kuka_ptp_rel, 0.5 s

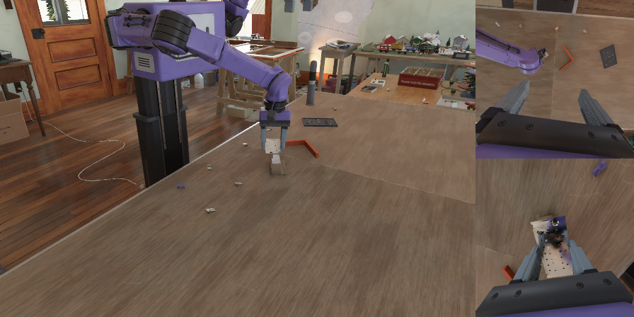R joints 96 13 60 86 -61 -74 -38, 491 -18 82, 0 0 -100, -79 -62 0, 53. L joints 154 11 43 77 10 -109 73, 490 86 491, 0 0 -100, 0 100 0, 94. Torso joints 771. Base. Camera 1032 -851 524, -57 69 -45, 77 64 0

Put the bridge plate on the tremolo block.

R: PTP_REL {A1 -3.61, A2 -2.42, A3 0.29, A4 -7.04, A5 -0.11, A6 -0.29, A7 -3.09}
R: GRIP(42.5)
L: PTP_REL {A1 0.02, A2 -0.25, A3 0.02, A4 -0.76, A5 0.60, A6 -0.84, A7 0.22}
SET_torso({t1 -3.7})
